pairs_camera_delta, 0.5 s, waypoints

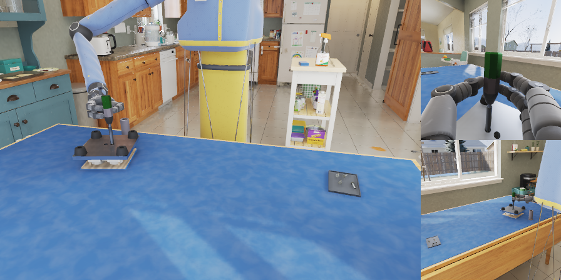R -394 -112 1140, 48 30 -82, -88 18 -45, 26, tips 0 -23 175, 15 25 177, -15 25 177. Base. Camera 522, 0 -93 -38

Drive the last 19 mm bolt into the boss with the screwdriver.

position x=+1 y=+6 z=+3 rotation rx=-0.3 ry=-0.4 rz=+0.4 grip=-15 thumb thumb_x=+0 thumb_y=+25 thumb_z=-11 index index_x=+0 index_y=-22 index_z=-8 middle middle_x=+0 middle_y=-21 middle_z=-8 | base forward=+0 left=-1 turn_left=+0.0
